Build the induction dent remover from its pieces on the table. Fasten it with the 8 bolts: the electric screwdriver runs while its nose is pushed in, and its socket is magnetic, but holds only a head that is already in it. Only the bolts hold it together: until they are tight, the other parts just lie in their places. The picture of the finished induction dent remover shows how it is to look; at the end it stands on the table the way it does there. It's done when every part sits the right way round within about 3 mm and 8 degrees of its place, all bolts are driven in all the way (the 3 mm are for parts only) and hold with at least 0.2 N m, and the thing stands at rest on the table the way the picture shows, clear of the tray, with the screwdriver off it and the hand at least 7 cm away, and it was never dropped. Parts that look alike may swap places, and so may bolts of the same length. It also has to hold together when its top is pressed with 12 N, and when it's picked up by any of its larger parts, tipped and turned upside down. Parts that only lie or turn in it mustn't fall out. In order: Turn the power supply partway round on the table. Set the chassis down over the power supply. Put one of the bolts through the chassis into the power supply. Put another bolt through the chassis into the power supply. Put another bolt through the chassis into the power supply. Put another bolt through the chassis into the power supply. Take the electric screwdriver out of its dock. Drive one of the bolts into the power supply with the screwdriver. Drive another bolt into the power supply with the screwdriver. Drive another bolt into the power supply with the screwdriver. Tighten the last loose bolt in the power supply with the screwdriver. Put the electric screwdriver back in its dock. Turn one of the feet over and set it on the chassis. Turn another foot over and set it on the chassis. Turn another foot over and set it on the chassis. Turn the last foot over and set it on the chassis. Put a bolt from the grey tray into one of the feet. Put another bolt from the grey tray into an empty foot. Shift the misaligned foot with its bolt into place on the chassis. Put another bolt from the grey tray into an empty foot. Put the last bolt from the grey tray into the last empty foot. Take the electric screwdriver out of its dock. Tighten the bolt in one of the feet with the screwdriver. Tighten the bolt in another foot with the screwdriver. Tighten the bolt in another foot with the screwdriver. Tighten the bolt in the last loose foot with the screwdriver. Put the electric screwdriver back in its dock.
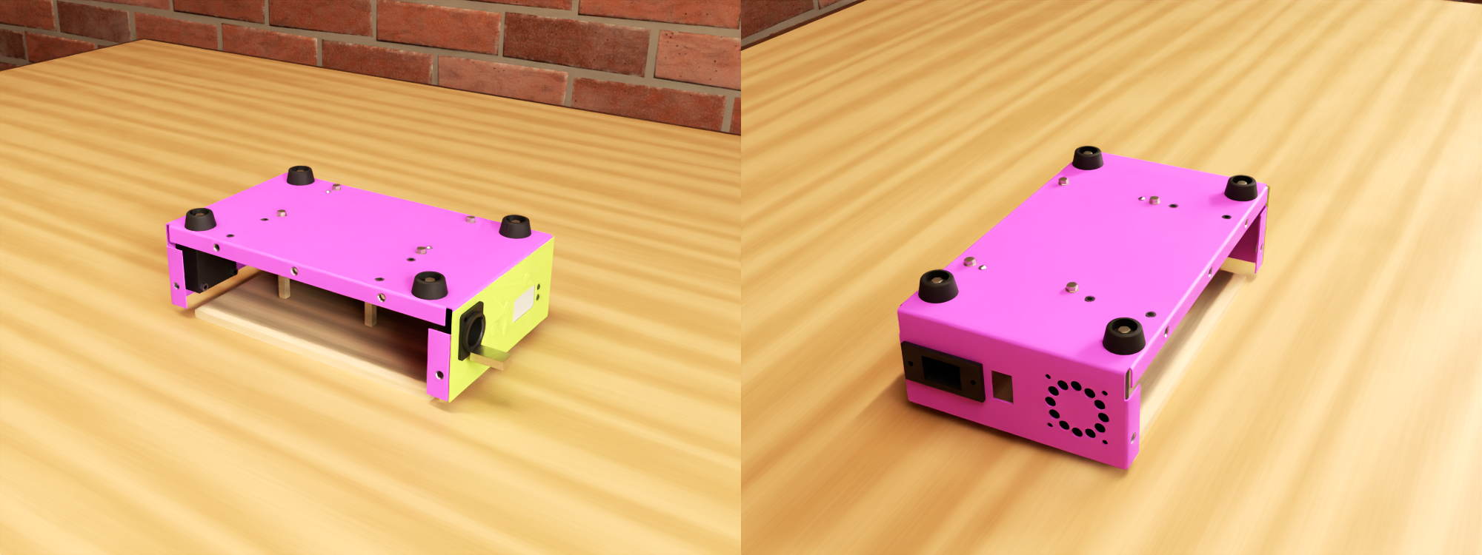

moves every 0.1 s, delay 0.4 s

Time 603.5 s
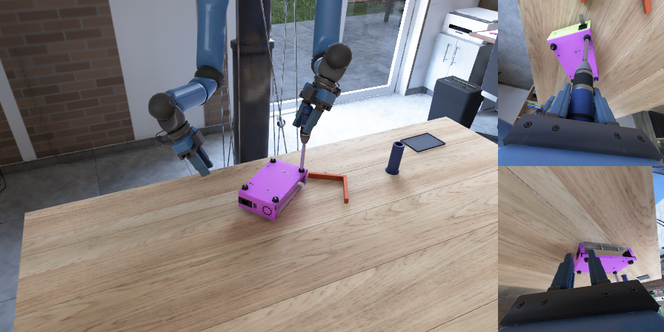C534 R475662485549587492514501599028e470621565 L544637504458587472555500417038e574617593

L501501500
L500501501
L499502502
hold
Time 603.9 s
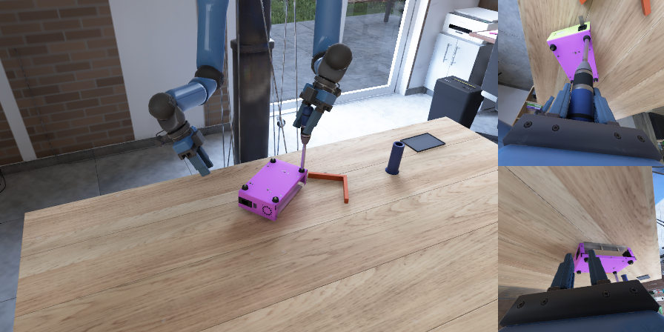C534 R475662485549587492514501599028e470621565 L544637503459587473555500417038e574617592

L499502501
hold
hold
hold
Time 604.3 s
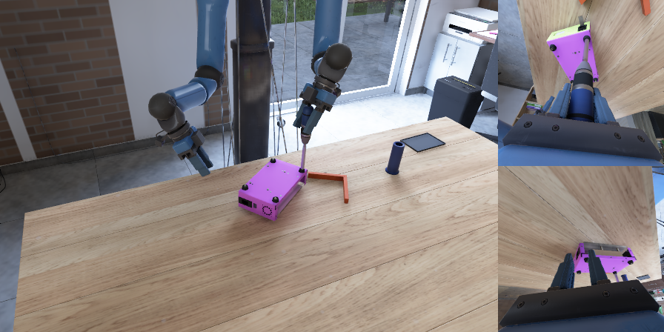C534 R475662485549587492514501599028e470621565 L544637504459587472555499417038e574618593

hold
L499505500
L499507500
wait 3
L499505501
